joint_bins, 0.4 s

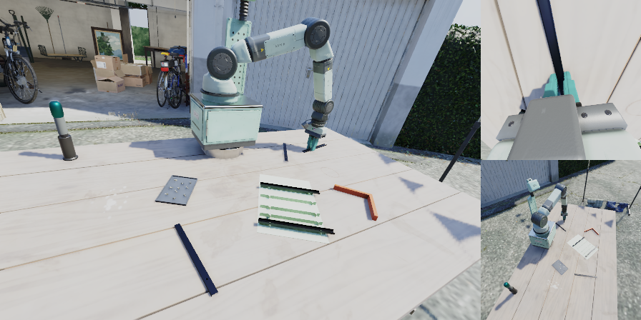R joints -70 62 10 96 -22 24 -8, 109 458 13, 0 1 -100, 97 23 0, 14. Camera 861 -373 451, -77 43 -47, 43 90 11

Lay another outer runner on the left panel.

129 122 129 132 129 130 129 26
